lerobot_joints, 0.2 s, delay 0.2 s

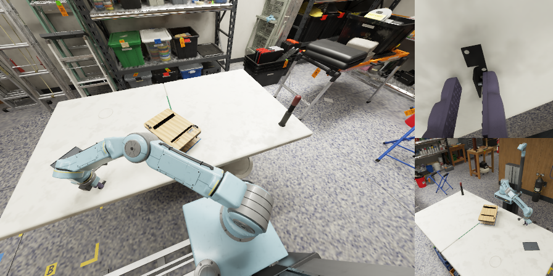R joints -40 76 49 55 -76 80 -96, 419 581 16, 0 0 -100, -42 -91 0, 23. Torso joints 485. Base. Camera 11 159 706, 59 -21 -78, -34 -94 0
{"j1.pos": -40.0, "j2.pos": 76.2, "j3.pos": 49.4, "j4.pos": 54.9, "j5.pos": -75.5, "j6.pos": 80.2, "j7.pos": -95.7, "grip.pos": 31, "t1.pos": 485.1, "forward.pos": 0.0, "left.pos": 0.0, "turn_left.pos": 0.0}

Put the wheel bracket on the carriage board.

{"j1.pos": -40.1, "j2.pos": 76.2, "j3.pos": 49.3, "j4.pos": 54.6, "j5.pos": -75.5, "j6.pos": 80.3, "j7.pos": -95.9, "grip.pos": 2, "t1.pos": 485.1, "forward.pos": 0.0, "left.pos": 0.0, "turn_left.pos": 0.0}
